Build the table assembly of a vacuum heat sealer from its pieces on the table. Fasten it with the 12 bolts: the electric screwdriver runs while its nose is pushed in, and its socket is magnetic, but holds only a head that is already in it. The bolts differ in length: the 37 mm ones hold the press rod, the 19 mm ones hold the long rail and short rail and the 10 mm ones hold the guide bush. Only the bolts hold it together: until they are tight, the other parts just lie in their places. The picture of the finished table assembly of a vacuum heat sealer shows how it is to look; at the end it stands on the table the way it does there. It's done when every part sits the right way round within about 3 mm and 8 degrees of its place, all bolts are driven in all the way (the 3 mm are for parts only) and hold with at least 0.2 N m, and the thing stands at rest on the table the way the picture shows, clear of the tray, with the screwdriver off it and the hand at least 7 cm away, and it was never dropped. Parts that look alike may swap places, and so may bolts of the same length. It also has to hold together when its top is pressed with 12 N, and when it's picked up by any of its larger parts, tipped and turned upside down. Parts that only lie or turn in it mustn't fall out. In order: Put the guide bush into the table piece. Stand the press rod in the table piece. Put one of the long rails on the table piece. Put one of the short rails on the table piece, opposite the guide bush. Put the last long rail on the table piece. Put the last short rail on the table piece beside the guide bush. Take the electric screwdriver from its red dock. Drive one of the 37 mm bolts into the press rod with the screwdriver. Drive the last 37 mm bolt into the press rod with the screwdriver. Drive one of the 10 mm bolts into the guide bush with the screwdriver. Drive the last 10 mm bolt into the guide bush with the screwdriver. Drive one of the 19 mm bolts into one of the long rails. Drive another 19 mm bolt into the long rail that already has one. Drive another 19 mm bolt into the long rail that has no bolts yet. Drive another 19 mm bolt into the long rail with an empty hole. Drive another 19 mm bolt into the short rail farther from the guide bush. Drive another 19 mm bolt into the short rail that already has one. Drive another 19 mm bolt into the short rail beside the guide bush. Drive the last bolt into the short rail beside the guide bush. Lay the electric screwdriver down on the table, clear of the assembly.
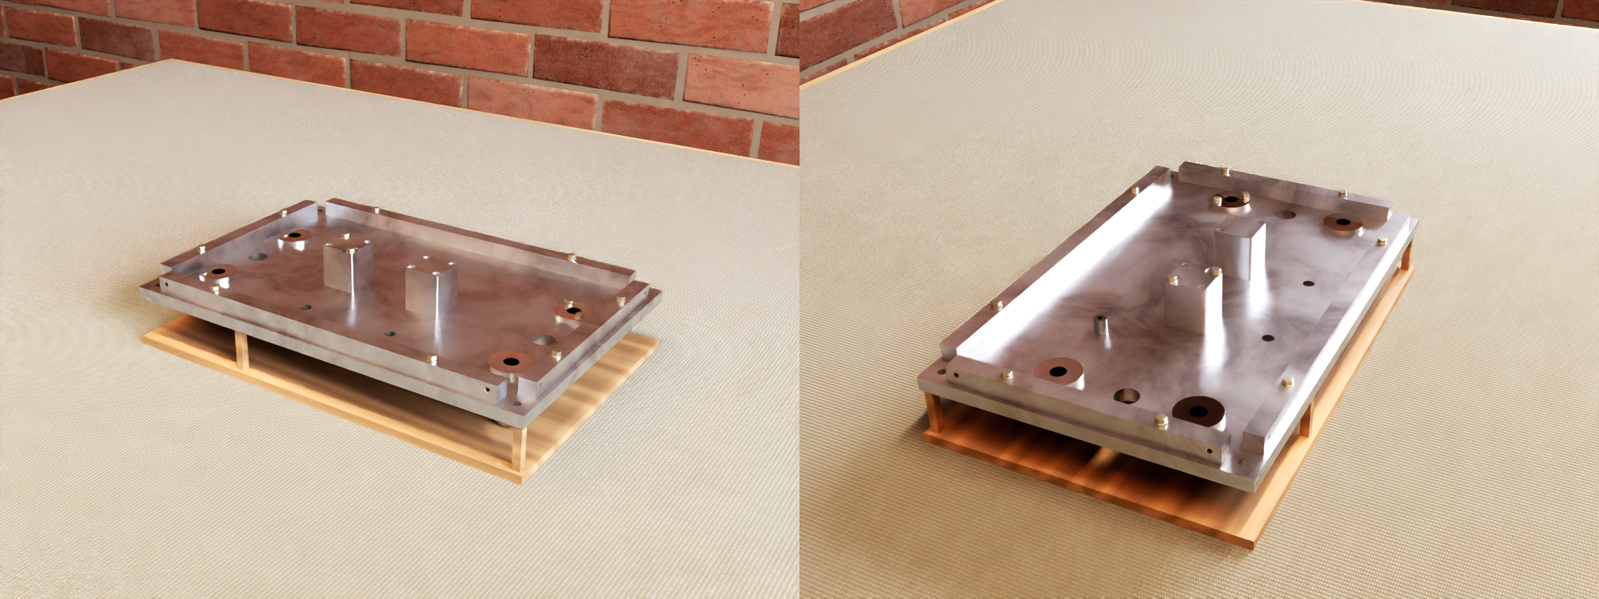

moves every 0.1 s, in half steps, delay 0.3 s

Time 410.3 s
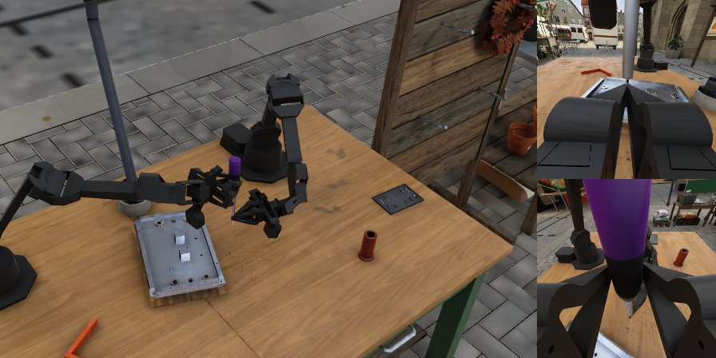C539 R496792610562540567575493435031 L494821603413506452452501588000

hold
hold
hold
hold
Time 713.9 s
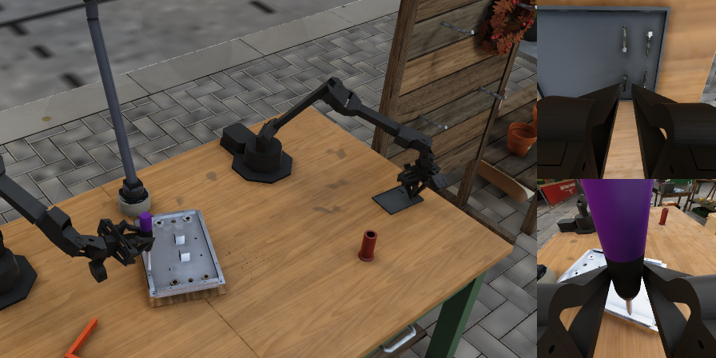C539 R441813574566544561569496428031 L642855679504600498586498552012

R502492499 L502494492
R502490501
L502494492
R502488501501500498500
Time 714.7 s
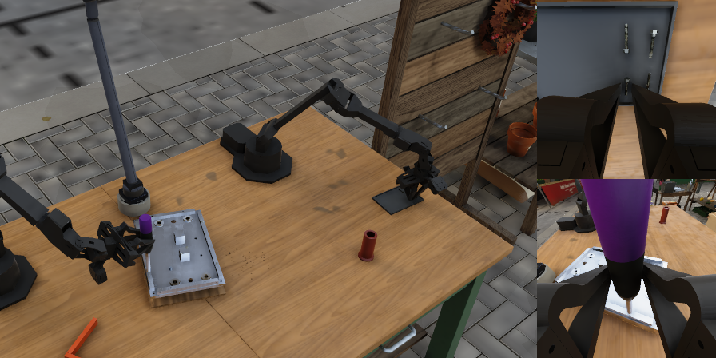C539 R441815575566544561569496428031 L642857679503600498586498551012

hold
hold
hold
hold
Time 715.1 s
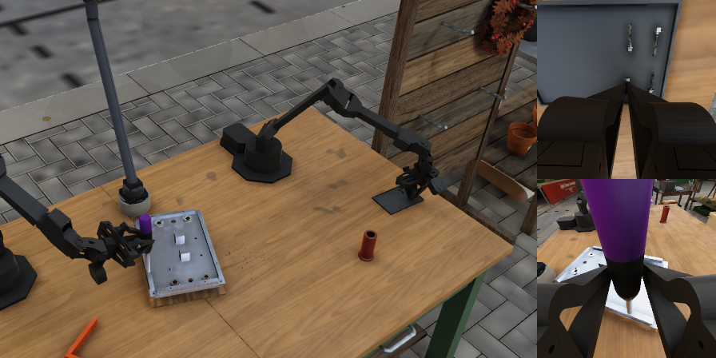C539 R441815575566544561569496428031 L641857678503600498586499551002

hold
hold
hold
hold
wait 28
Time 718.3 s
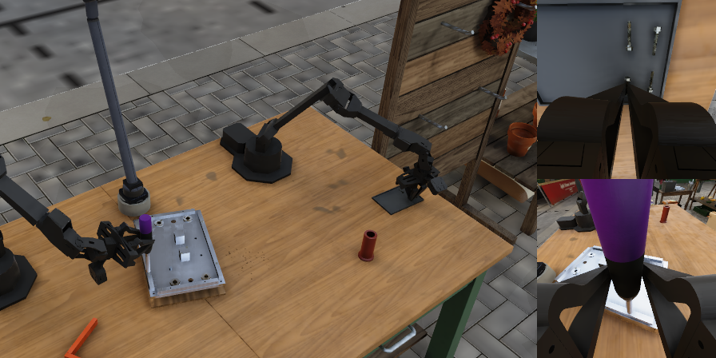C539 R441815575566544561569496428031 L641857678503600498586498551002

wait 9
L504490499
R504486499 L498468493497498495500
R506490500504500495500 L490436485493494494500
R506494500 L474412474488486492500
R506498502 L462392465482480489500
R502500501 L444396454477474487500
R500502500501500498500 L427414447472470488500
R498504499500500500500 L414432443467468493500
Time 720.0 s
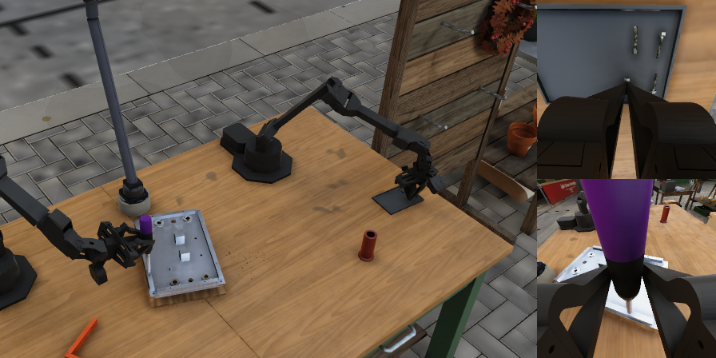C539 R441816575566544561570496428031 L639853677503600496584500555002

R498508499 L404444441466466497500
R496514499499500502500 L400450441465466501500
R494518498499500504500 L397454443464466505500
R494518498 L394456442462468508500
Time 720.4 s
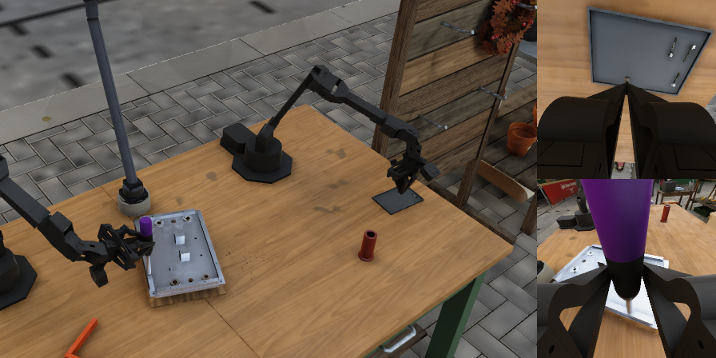C539 R441817575566544562570496429031 L629845671506599485575505566002

R495516496 L392458441463470513500
R495516496 L389460443464472517500
L387462442465474522500
L390464441466476526500
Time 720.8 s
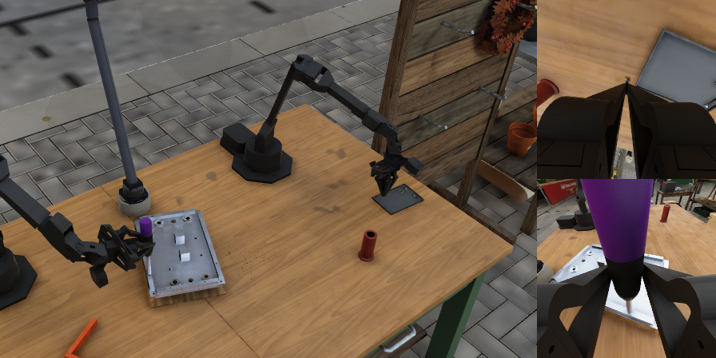C539 R441818575566543562570496429031 L613841663506595469561521576002

R494516498 L393466437467478528500
L393466436470482533500
L393466436472484536500
L391466435475488539500
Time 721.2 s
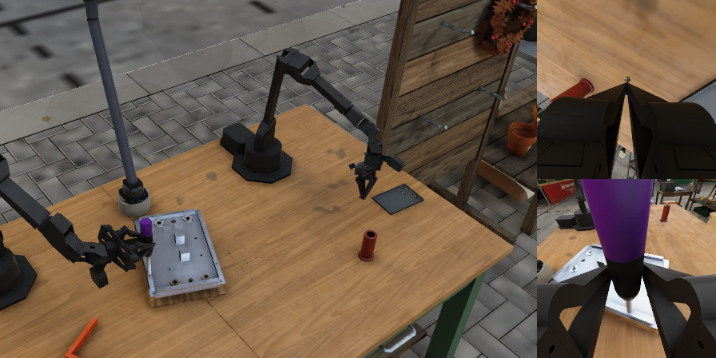C539 R441818575566543562570496429031 L595838655500589454545541579002

R494516498 L391468437476490541500
L392472439482492543500
L395474444485494546500
R494516498 L399474445489496547500
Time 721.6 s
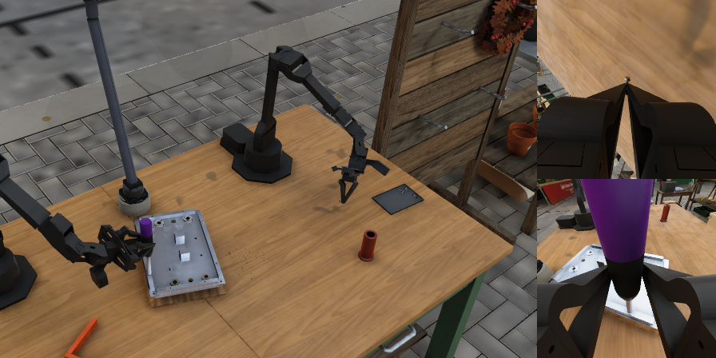C539 R441818575566543562570496428031 L576836644485579441525561575002

L401474444491496547500
L403476446495498548500
R494516498 L404480449496500551500
L406480451499502549500
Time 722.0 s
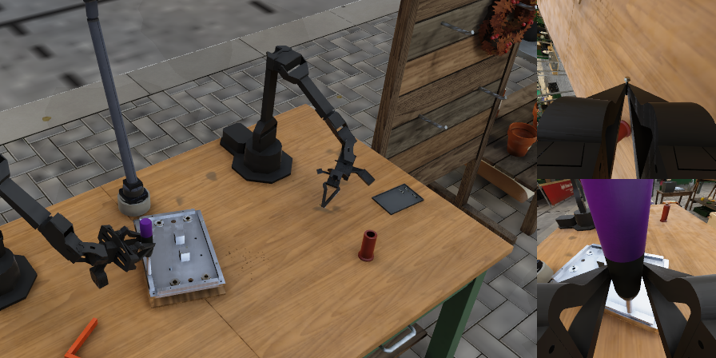C539 R441818575566543562570496428031 L562834637471571436508569572002

L410480450501502548500
R494518498 L412480449503502549500
L415480448506504547500
L417478446508504546500
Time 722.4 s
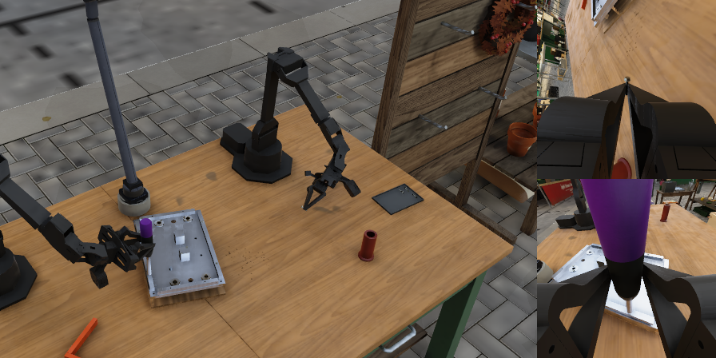C539 R441818575566543562570496428031 L548832629454560434489570571002

L415476446508506546500
L413476447511506544500
R496516499 L413474447513506545500
L417474448515506544500
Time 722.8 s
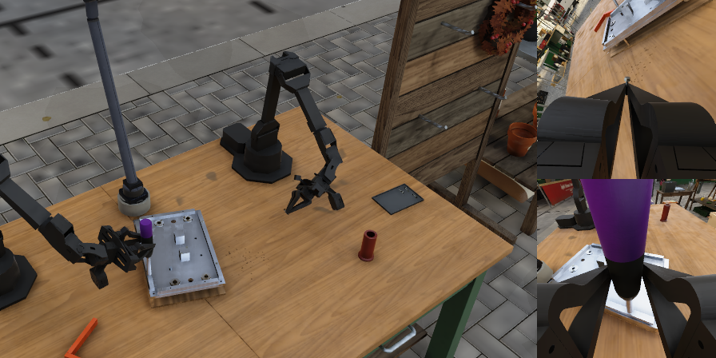C539 R441819575566543562570496428031 L534830622439549437473561574002

L419474449515508544500
R494516500 L419474449517508542500
L418474451517508542500
R494516500497498503500 L420472451518508540500
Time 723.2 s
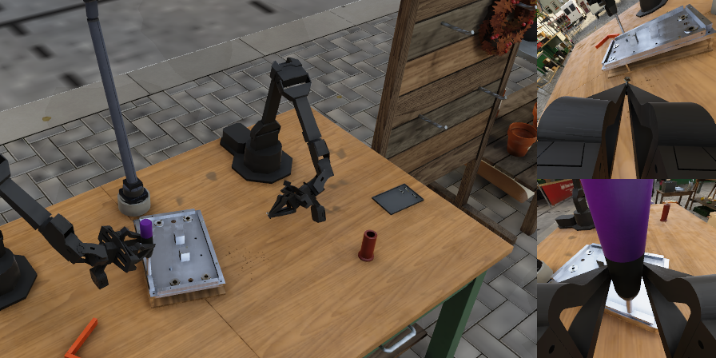C539 R441819575566543562570496428031 L520829615427537443461546580002

L425470455519508538500
L430468460519508536500
L437468466516508531500
R494516500 L446470471513508527500
